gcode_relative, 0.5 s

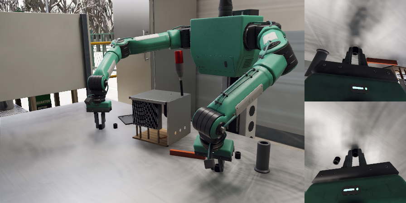R 701 -249 18, 0 0 -100, 64 -77 0, 18. L 655 392 19, -47 -17 -87, 35 -94 0, 18. Camera 1343 864 438, -64 -73 -24, -75 67 -3

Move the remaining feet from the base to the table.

T1 G91 G1 X0.3 Y-0.8 Z0.1 A-0.1 B0.1 C0.0 S36.5
T2 G91 G1 X-0.5 Y0.2 Z-0.4 A-0.1 B0.1 C0.0 S36.2
